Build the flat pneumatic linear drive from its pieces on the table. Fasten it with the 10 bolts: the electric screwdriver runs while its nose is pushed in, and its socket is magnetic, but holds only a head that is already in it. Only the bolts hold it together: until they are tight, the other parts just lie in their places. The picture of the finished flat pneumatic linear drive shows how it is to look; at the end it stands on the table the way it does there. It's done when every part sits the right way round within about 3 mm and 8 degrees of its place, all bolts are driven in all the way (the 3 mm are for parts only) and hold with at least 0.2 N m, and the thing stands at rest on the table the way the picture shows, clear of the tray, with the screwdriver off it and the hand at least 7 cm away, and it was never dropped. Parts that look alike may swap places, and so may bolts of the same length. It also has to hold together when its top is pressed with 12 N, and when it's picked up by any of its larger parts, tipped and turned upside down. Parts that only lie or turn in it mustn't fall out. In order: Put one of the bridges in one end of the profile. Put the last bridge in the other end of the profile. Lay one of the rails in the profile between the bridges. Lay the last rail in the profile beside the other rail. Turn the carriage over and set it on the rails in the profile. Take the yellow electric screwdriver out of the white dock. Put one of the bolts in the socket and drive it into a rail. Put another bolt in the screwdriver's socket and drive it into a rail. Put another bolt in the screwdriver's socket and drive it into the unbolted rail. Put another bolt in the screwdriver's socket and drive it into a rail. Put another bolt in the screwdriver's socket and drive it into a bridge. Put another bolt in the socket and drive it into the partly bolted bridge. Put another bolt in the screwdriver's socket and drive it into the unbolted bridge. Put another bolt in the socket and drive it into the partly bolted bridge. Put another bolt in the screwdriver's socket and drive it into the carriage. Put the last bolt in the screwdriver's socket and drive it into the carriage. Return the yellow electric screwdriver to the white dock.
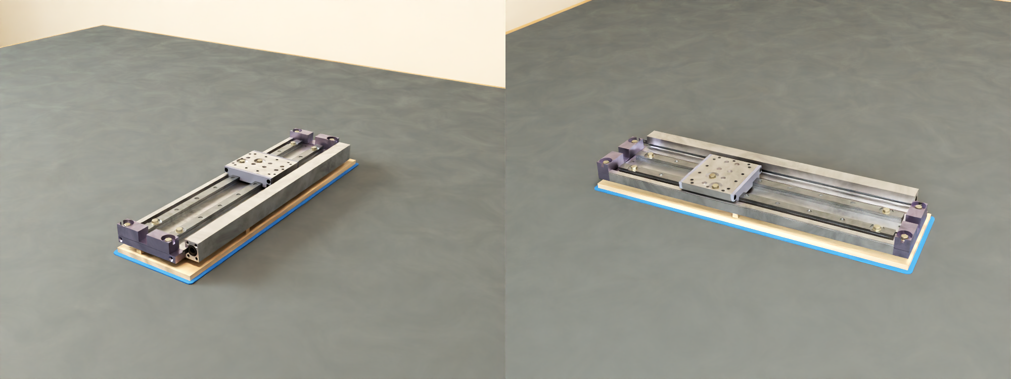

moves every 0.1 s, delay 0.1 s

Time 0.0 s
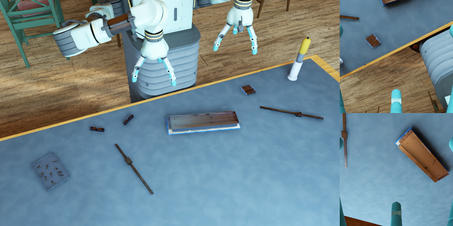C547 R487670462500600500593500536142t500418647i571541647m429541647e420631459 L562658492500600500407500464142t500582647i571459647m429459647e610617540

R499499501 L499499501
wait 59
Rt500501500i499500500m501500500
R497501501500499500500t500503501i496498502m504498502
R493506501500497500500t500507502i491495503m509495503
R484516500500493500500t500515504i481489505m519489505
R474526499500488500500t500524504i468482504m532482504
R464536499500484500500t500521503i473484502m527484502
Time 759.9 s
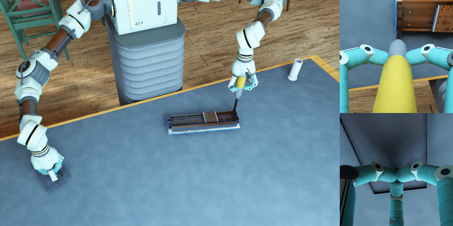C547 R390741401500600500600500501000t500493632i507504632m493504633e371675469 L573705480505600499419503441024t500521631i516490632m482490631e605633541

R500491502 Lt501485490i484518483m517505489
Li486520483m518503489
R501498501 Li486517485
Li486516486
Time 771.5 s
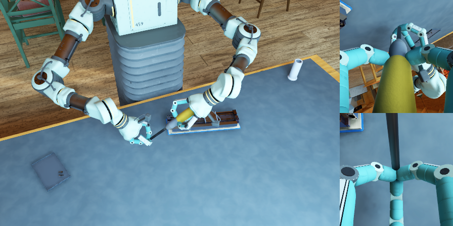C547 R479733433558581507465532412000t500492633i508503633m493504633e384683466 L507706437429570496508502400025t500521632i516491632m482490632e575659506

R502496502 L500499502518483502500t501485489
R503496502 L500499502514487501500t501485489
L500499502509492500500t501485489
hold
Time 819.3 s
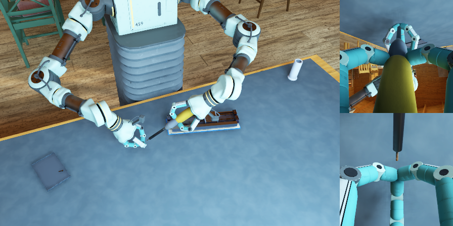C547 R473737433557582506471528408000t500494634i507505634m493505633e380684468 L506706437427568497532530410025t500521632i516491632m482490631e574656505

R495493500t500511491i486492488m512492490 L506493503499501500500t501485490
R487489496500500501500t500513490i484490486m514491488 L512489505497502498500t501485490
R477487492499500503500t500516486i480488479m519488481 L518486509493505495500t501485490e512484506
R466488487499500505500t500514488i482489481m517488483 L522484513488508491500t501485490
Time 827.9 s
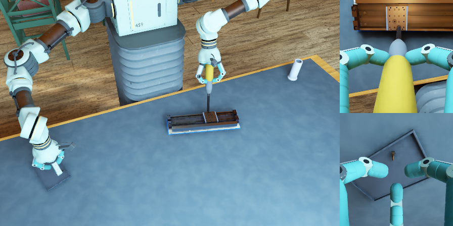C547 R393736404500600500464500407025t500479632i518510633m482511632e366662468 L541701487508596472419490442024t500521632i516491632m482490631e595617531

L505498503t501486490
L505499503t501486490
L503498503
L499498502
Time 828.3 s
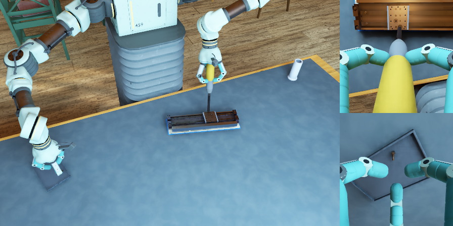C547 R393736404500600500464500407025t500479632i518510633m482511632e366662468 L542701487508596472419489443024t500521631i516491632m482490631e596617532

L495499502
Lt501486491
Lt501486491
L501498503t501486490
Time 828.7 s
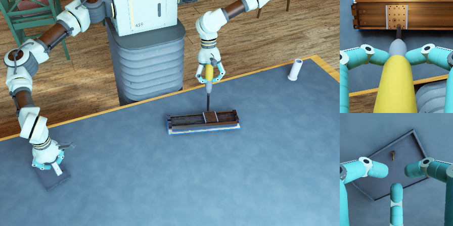C547 R393736404500600500464500407025t500479632i518510633m482511632e366662468 L541701487508596472419490442024t500521632i516491632m482490631e595617531

L503498504t501486490
Lt501486490
L501498501t501486490
L501498496504499501500t501486490
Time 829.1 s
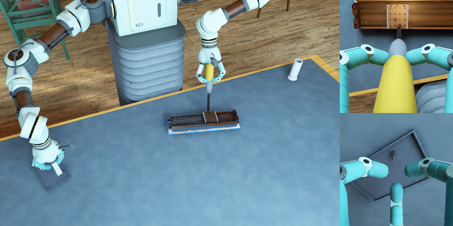C547 R393736404500600500464500407025t500479632i518510633m482511632e366662468 L542701488508596471419490443024t500521632i516491632m482490631e596617532

L501497490508499501500t501486490
L502497485510500501500t501486491
L502498484511500501500t501486491
L503499484511500502500t501486491
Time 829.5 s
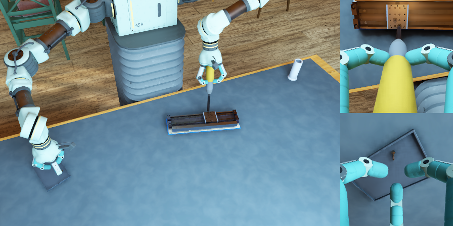C547 R392736404500600500464500407025t500479632i518510633m482511632e366662468 L542700484507598480419494442024t500521631i516491632m482490631e594616530

L503499484511500502500t501486491
L503499484511500502500t501486491
L502499485510500501500t501486491
L502500490507500501500t501486491
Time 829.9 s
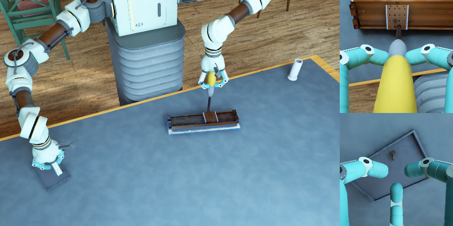C547 R393736404500600500464500407025t500479632i518510633m482511632e366662468 L543700478505600495419501441024t500521631i516491632m482490631e590616525

L501500496t501486491
Lt501486491
Lt501486491
Lt501486491i481512484
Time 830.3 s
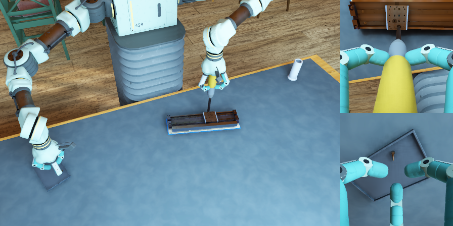C547 R393736404500600500464500407025t500479632i518510633m482511632e366662468 L543700476504600499419503441024t500521631i516491632m482490631e588616523

Lt501486491
Lt501486491
Lt501486491
L501499501t501486491
L501498502499500500500t501486491
L500497506496500499500t501486491
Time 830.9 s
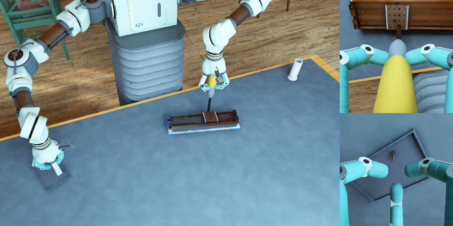C547 R393736404500600500464500407025t500479632i518510633m482511632e366662468 L543700476504600499419503441024t500521631i516491632m482490631e588616523

L500496513491500499500t501486490m515510487
L499495523485500498500t501486490
R500497502499500500500 L498496530480500498500t501486490
L498499528481500498500t501486490
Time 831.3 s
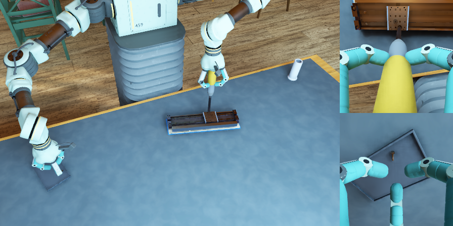C547 R393736404500600500464500407025t500479632i518510633m482511632e366662468 L543699481506599487419498441024t500521632i516491632m482490631e591615527

L498503520486500499500t501486490
L499504510t501486490
L499504504498500500500
hold
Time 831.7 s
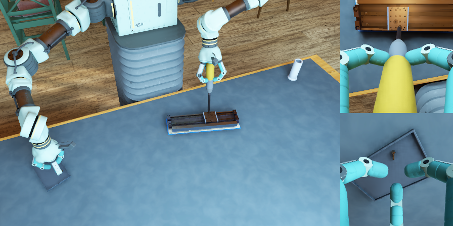C547 R393735404500600499464500407025t500479632i518510633m482511632e366662468 L542700487508595471419489442024t500521632i516491632m482490631e596616532

hold
hold
hold
L501498502
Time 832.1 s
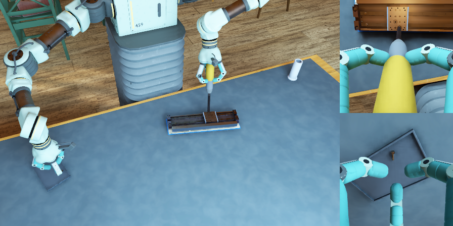C547 R393736404500600499464500407025t500479632i518510633m482511632e366662468 L542701487508595471419489442024t500521632i516491632m482490631e596617532

Lm516510487
hold
L501499501
L501500501
L502500501
L503500502
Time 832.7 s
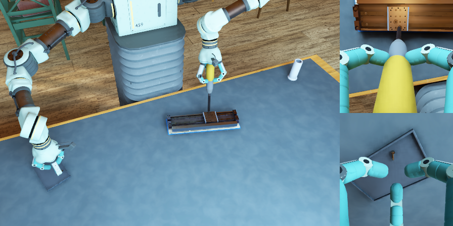C547 R393736404500600499464500407025t500479632i518510633m482511632e366662468 L542701487508595471419489442024t500521632i516491632m482490631e596617532

L503499502t501486491
Lt501486491
L498499501t501486491
L495499501
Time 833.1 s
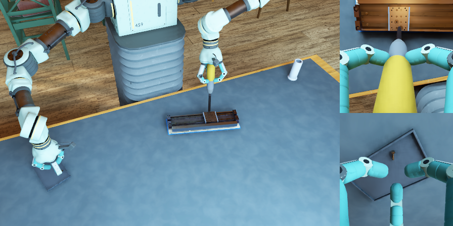C547 R392736404500600499464500407025t500479632i518510633m482511632e366662468 L543701487508595471419489442024t500521632i516491632m482490631e596617533

L495499502
L498498502t501486491
L503498503t501486491
R501498502 L505498503t501486491
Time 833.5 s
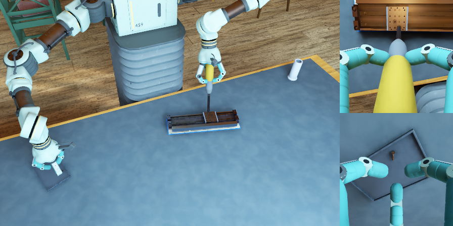C547 R392736404500600499464500407025t500479632i518510633m482511632e366662468 L541701487508595471419489442024t500521632i516491632m482490631e595617532

L505499503t501486491
L502499503t501486491
L498499502t501486491
L495498502t501486491
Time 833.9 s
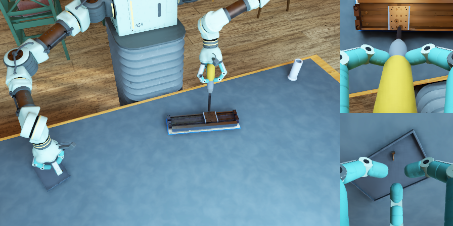C547 R393735404500600499464499407025t500479632i518510633m482511632e366662468 L543701487508595471419489442024t500521632i516491632m482490631e596617533

L495498502t501486491
L498499503t501486491
L502499503t501486491
L504499503t501486491
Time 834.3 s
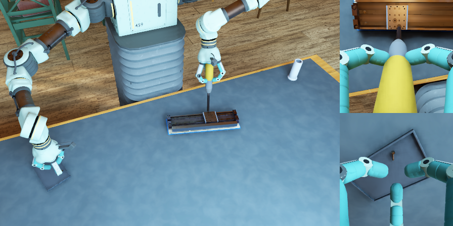C547 R393736404500600499464500407025t500479632i518510633m482511632e366662468 L541701487508595471419489442024t500521632i516491632m482490631e596617532

Lt501486491
L501498501501500500500t501486490
L501497496504500500500t501486490
L501496490508500501500t501486491
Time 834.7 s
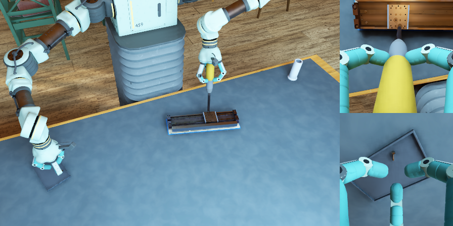C547 R393736404500600499464500407025t500479632i518510633m482511632e366662468 L542701488508596471419489442024t500521632i516491632m482490631e596618533

L502495485510500501500t501486491
L502496484511500501500t501486491
L502497484511500501500t501486490
L503498485511500501500t501486490
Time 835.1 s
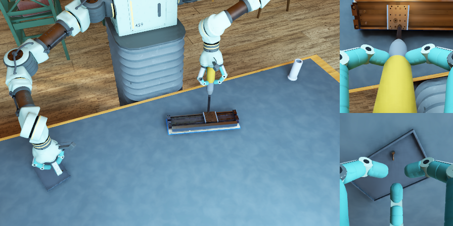C547 R393736404500600499464500407025t500479632i518510633m482511632e366662468 L542701483507598482419495442024t500521632i516491632m482490631e594616529

L503498485511500501500t501486491
L502499486510500501500t501486491i481511484
L501499491t501486491
Lt501486490
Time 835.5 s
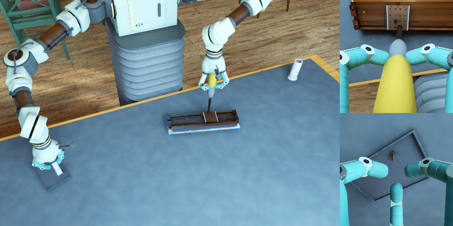C547 R393736404500600499464500407025t500479632i518510633m482511632e366662468 L543701477505600496419502441024t500521632i516491632m482490631e590616524

Lt501486490
Lt501486491i481512484
Lt501486491
Lt501486491
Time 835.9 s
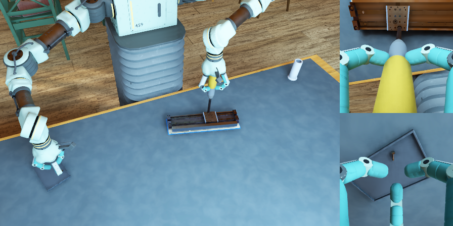C547 R393736404500600499464500407025t500479632i518510633m482511632e366662469 L543701477505600498419503441024t500521632i516491632m482490631e589616523

Lt501486490
Lt501486490e515545500
Lt501486491
Lt501486491
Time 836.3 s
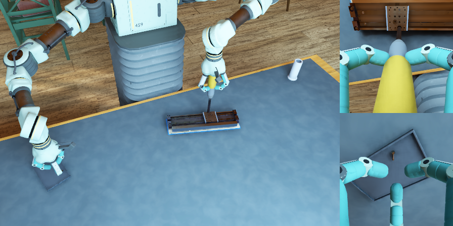C547 R392736404500600499464500407025t500479632i518510633m482511632e366662468 L543701476505600498419503442024t500521632i516491632m482490631e590619523

Lt501486491
Lt501486490
Lt501486490
hold
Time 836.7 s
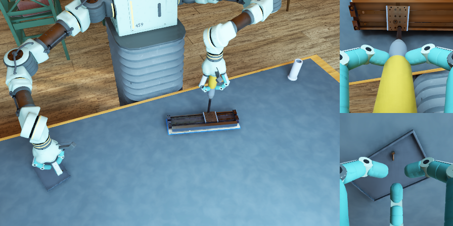C547 R393736404500600499464500407025t500479632i518510633m482511632e366662468 L543701477505600498419503441024t500521632i516491632m482490631e593628523

L501498501t501486491
Lt501486491
hold
Lt501486490
Lt501486490
hold
Lt501486491
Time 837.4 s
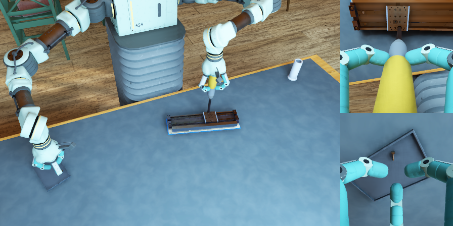C547 R393736404500600499464500407025t500479632i518510633m482511632e366662468 L543701476505600498419503441024t500521632i516491632m482490631e593628523

Lt501486491m517509487
hold
Lt501486490
hold
hold
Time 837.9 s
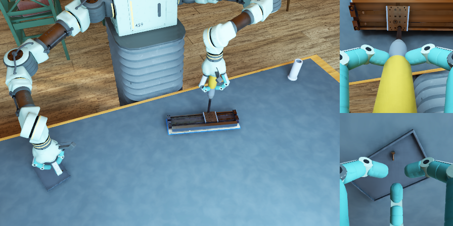C547 R393736404500600499464500407025t500479632i518510633m482511632e366662468 L543701476505600498419503441024t500521632i516491632m482490631e593628523

Lt501486491
Lt501486491
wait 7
Lt501486490
Lt501486490
Li482512484
hold
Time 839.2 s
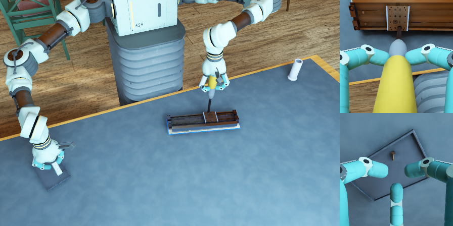C547 R393736404500600499464500407025t500479632i518510633m482511632e366662468 L543701476505600498419503441024t500521632i516491632m482490631e593628523

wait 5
Lt501486491
Lt501486491
hold
Lt501486490
Lt501486490
hold
Lt501486491
Lt501486491
hold
Lt501486490
Lt501486490
hold
Lt501486491
Lt501486491
hold
Lt501486490
Lt501486490
hold
Lt501486491
Lt501486491
hold
Lt501486490
Lt501486490
hold
Lt501486491
Lt501486491
hold
Lt501486490m516510487
Lt501486490
hold
hold
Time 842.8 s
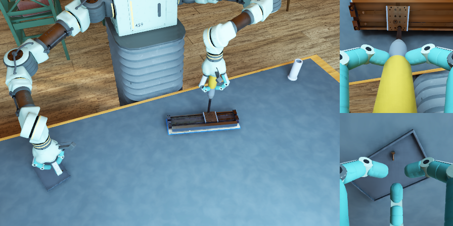C547 R393736404500600499464500407025t500479632i518510633m482511632e366662468 L543701476505600498419503441024t500521632i516491632m482490631e593628523

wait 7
L500499501
hold
L500500501t501486491
L500500501t501486491
